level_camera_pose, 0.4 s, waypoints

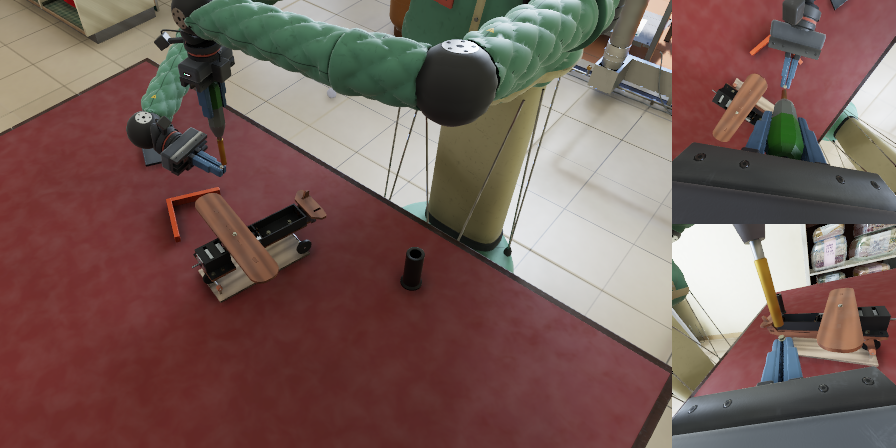R -264 913 988, 86 16 -48, -48 0 -88, 3. L -246 729 978, 0 100 0, 48 0 88, 33. Camera 1057, 0 74 67, 100 0 0
R434728497586516452452500412003 L439682495500600500548500588033

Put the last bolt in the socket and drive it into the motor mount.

R436727496586517452452500412000 L439682495500600500548500588020
